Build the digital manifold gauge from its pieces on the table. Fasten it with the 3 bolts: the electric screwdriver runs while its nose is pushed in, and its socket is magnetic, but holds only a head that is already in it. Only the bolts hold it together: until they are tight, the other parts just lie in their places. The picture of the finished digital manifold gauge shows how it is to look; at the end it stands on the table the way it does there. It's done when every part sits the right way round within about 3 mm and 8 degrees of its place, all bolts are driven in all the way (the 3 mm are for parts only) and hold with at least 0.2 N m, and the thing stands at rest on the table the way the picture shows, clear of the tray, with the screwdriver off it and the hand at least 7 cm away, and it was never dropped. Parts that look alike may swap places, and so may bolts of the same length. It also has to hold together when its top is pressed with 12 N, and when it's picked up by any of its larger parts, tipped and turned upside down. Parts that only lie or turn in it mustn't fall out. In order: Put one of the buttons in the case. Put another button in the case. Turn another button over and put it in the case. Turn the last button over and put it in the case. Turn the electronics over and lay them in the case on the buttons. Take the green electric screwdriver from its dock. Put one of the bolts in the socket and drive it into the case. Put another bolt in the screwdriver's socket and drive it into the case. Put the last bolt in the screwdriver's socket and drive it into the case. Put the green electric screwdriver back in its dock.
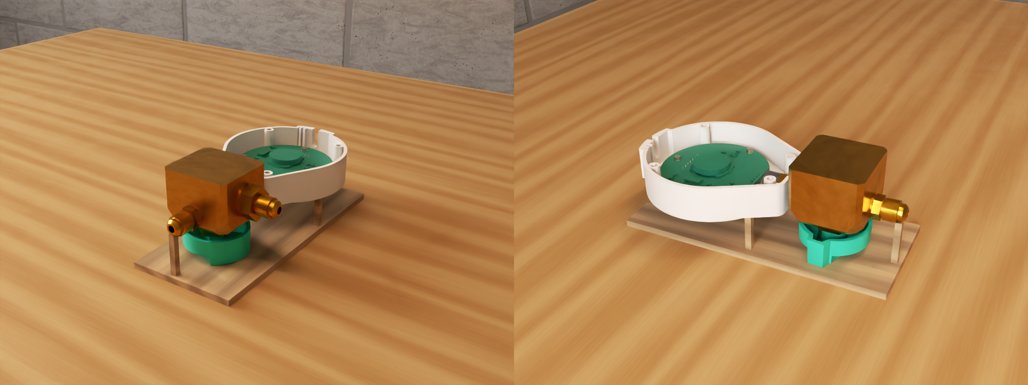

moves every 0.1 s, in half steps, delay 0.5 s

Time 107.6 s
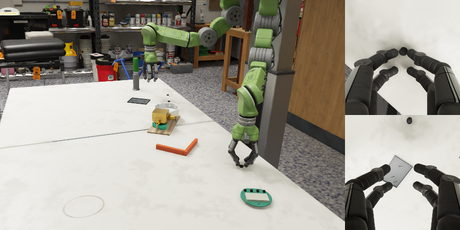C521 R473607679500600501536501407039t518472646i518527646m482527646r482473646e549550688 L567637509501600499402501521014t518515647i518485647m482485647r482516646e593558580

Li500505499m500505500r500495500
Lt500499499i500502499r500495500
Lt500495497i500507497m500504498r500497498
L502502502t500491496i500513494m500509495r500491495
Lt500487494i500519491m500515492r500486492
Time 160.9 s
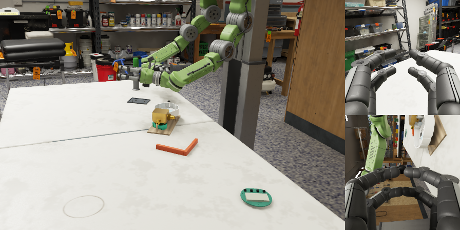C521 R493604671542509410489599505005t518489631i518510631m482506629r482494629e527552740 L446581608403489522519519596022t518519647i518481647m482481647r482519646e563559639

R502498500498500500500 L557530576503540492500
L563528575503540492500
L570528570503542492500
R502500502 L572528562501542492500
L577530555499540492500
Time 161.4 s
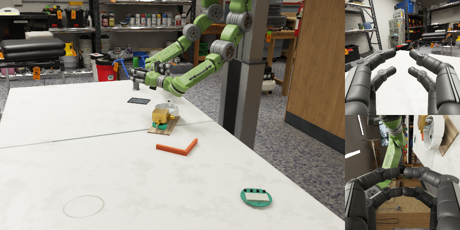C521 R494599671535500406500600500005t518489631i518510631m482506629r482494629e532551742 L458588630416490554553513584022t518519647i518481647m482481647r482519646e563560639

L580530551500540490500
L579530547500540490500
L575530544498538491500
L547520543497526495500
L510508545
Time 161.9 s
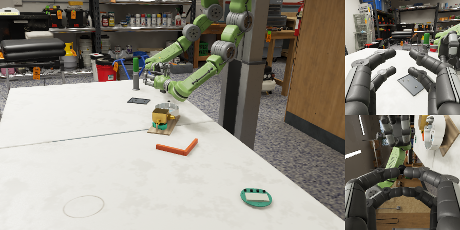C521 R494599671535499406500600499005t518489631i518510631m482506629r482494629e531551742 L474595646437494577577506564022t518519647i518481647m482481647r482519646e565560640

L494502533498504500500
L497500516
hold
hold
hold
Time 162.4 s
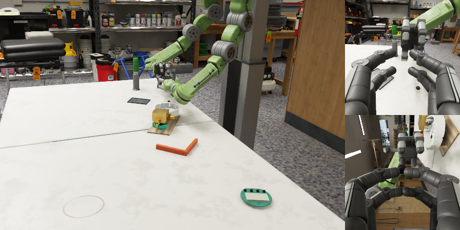C521 R494599671535499406500600499005t518489631i518510631m482506629r482494629e531551742 L493603659463499593593501537022t518519647i518481647m482481647r482519646e565561641

hold
hold
hold
hold
hold
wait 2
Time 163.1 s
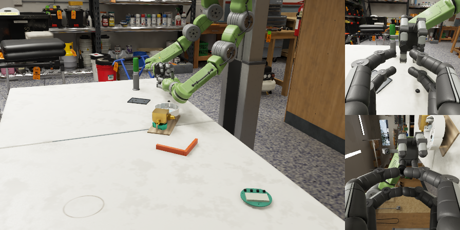C521 R494599671535499406500600499005t518489631i518510631m482506629r482494629e531551742 L492603662464500593593501536022t518519647i518481647m482481647r482519646e566561642

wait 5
L501500504
L500498512500502502500
L499498518499502504500
L496498520497500504500
L496500520
L498500512500500502500
hold
hold
L502498500
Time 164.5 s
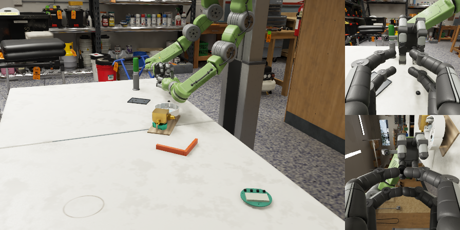C521 R494599671535499406500600499005t518489631i518510631m482506629r482494629e531551742 L491603665465499594594502535022t518519647i518481647m482481647r482519646e566561643

hold
Lt500495500i500505500m500505500r500495500
hold
Lt500495500i500505500m500505500
Lt500495500i500505500m500505500r500495500
Lt500499500i500501500m500505500r500495500
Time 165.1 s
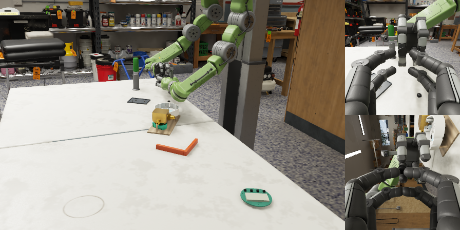C521 R494599671535499406500600499005t518489631i518510631m482506629r482494629e531551742 L491603667465500594594503535022t518519647i518481647m482481647r482519646e566561644

Lm500505500r500495500
Li500500499m500505500r500495500
Lt500500499m500505500r500495500
Lm500505500r500495500
Lt500495498i500507498m500504498r500496498
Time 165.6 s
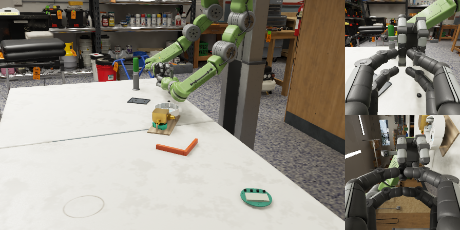C521 R494599671535499406500600499005t518489631i518510631m482506629r482494629e531551742 L491603667465500594594503535013t518514647i518485647m482487647r482513647e566561644

Lt500491497i500512496m500509495r500491495
Rt500505497i500492496m500495497r500505497 Lt500488495i500517493m500514492r500487492
Rt500502499i500497499m500498499r500502499 Lt500489496m500513493
Rt500499500i500501500m500501500r500499500 Lt500495499i500508497m500507497r500494497
Rt500498500i500502500 Li500500501
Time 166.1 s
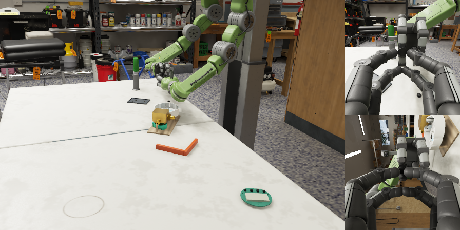C521 R494599671535499406500600499005t518489631i518510631m482506629r482494629e531551742 L491603667465499594594503535015t518515647i518484647m482493647r482507647e566561644

Rt500497500i500503500m500502500r500498500 Lt500500501
Rt500498500m500502500r500498500 Li500502500m500508497r500491497
Lt500497499i500504499m500510496r500490496
Lt500496498i500506498m500512495r500488495
Lt500495497i500506497m500513494r500487494
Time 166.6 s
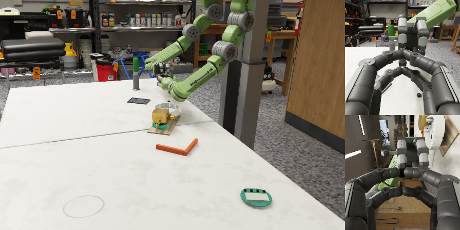C521 R494599671535499406500600499006t518489631i518510631m482507630r482493630e531551742 L491603667465499594594503535000t518506644i518495643m482494646r482506645e566561644

Lt500494497i500507496m500515493r500485493
Li500507497
hold
hold
Rm500502500r500498500
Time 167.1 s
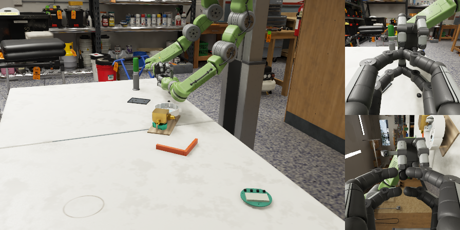C521 R494599671535499406500600499011t518486631i518513631m482509630r482491630e531551742 L491603667465500594594503535000t518505645i518496643m482495646r482506646e566561644

Rt500501499i500499499
Rr500498500
Rm500502501
Rt500501500r500499501
hold
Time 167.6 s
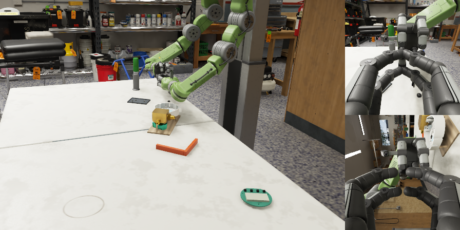C521 R494599671535499406500600499011t518486631i518513631m482509630r482491630e531551742 L491603667465500594594503535000t518505644i518496643m482495646r482506646e566561644

hold
hold
hold
hold
hold
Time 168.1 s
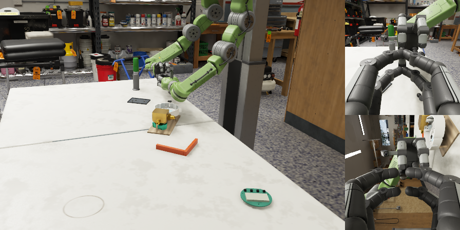C521 R494599671535499406500600499009t518487630i518513630m482512631r482489630e531551742 L491603667465500594594503535000t518505644i518496643m482495646r482506646e566561644

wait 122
Rr500499500
R501498504t500495500i500504500m500505500r500495500 L502498498t500496498i500506497m500512494r500487494
R499498508 L505498493t500499500i500501500m500505497r500494497
R496500511 L511500486t500507502i500492503m500494500r500506500
R495500515r500498500 L516500481i500493503m500495501r500505501
R495500517i500501500 L526500482t500508502i500490503m500492501r500509501
R494498519 L539500489t500509501i500490501m500490501r500510501
R495498515 L545500496
R498498512 L544498502
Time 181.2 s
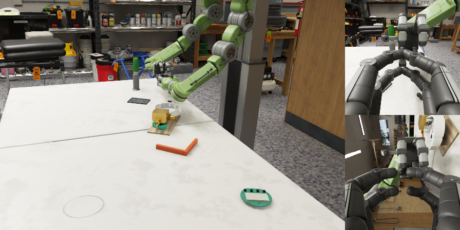C521 R494599672535499406500600499015t518484631i518515630m482515631r482485631e531551742 L491603666465500594594503535000t518505644i518496643m482494646r482506646e566561643

R501498508 L533500506
hold
hold
hold
hold
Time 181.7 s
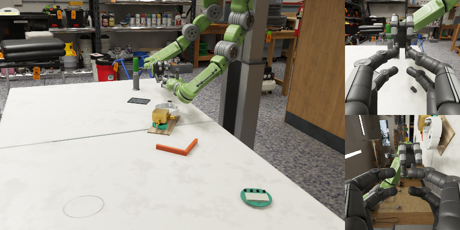C521 R492599676535499406500600499018t518483630i518517630m482517631r482483631e530551742 L499604662465500593593503535019t518518647i518483647m482483647r482517647e570561645

hold
L504498501
hold
hold
hold
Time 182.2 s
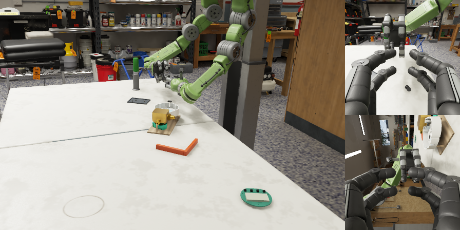C521 R492599677535499406500600499018t518483630i518517630m482517631r482483631e529551743 L503604663465500594594503535022t518519647i518481647m482481647r482519647e573561646

hold
hold
hold
hold
hold
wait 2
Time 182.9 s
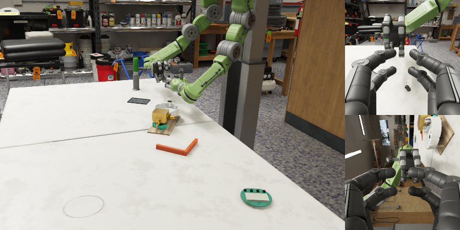C521 R492599677535499406500600499018t518483630i518517630m482517631r482483631e529551743 L503604663465500594594503535022t518519647i518481647m482481647r482519647e573561646

hold
hold
hold
hold
hold
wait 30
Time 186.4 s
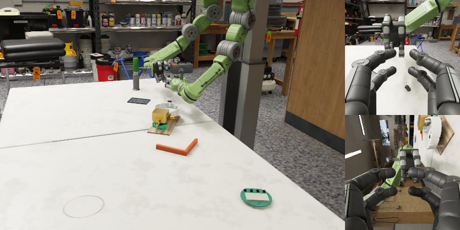C521 R492599677535499406500600499018t518483630i518517630m482517631r482483631e529551742 L503604663465500594594503535022t518519647i518481647m482481647r482519647e573561646

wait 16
R502502500502500502500
R502514490510500510500
R502528478520500522500
R502536476523496539500
R499538482521492553500
R498534489515488560500
R497530493511484561500
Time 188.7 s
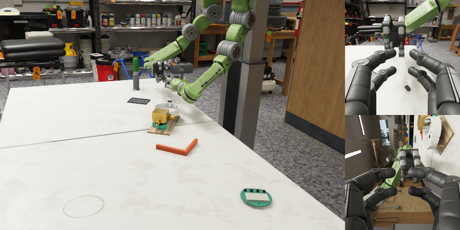C521 R492600677535500406499600500018t518483630i518517630m482517631r482483631e530551743 L503604663465500594594503535022t518519647i518481647m482481647r482519647e573561646

R496526499510482559500
R495524503508478558500
R495522505506474558500
R493518507504472556500
R492516509502470553500
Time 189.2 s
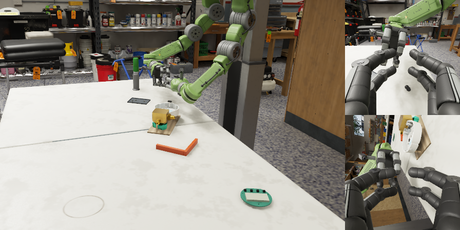C521 R491608672535526410469594515018t518483630i518517630m482517631r482483631e535552742 L503604663465499594594503535022t518519647i518481647m482481647r482519647e573561646

R492516511504466554500 L502500502498500502500
R492514513505464552500 L498510510480502511500
R491512515505462550500 L495524517457504523500
R491510515503462549500 L494530523441508532500
R493510517503460547500 L494528523437510535500
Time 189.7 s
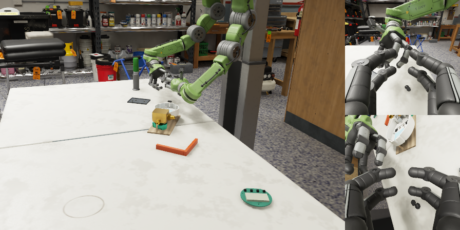C521 R489616673531552421419559507018t518483630i518517630m482517631r482483631e538553742 L503604663465499594594503535022t518519647i518481647m482481647r482519647e573561646

R492510519506456546500 L496524522435516535500
R489508518508456544500 L496522520433522532500
R486506520508454542500 L495518517435526531500
R486502522509454540500 L494518519436530527500
R485500526510452536500 L494518519436536525500
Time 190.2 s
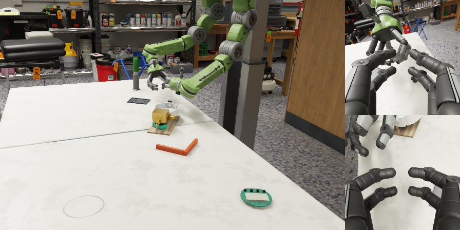C521 R486621676526569433404516478018t518483630i518517630m482517631r482483631e540554743 L502608666467519592592526528022t518519647i518481647m482481647r482519647e577561650

R487500528512450535500 L496518520439540521500
R484498530514450535500 L496520520442544518500
R482496531516450533500 L496522520442546516500
R479492537521448530500 L494524521443548512500
R476488542524448527500 L494526521446552506500
